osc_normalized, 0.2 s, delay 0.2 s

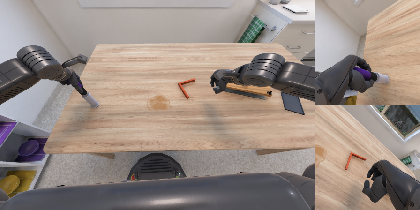R 433 -298 163, 0 0 -100, 100 0 0, 1, tips 17 35 106, 18 59 107, 6 43 74, -10 40 66, -21 39 60. L 480 357 157, -7 2 -100, -88 -48 6, 23, tips 15 -26 124, 24 -64 125, 7 -65 125, -10 -43 56, -22 -42 51. Base. Head -3 53. Camera 107 -4 558, 53 -4 -85, -6 -100 1

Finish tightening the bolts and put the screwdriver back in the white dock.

[0.000, 0.000, 0.000, 0.000, 0.000, 0.000, 0.97, 0.000, 0.000, 0.000, 0.000, 0.000, 0.000, 0.000, 0.000, 0.000, 0.000, 0.000, 0.000, 0.000, 0.000, 0.000, 0.000, 0.000, 0.000, 0.000, 0.000, 0.000, 0.34, 0.003, 0.023, 0.002, 0.000, -0.019, 0.001, 0.000, -0.023, 0.001, 0.000, 0.000, 0.000, 0.000, 0.000, 0.000, 0.000, 0.000, 0.000, 0.000, 0.000]
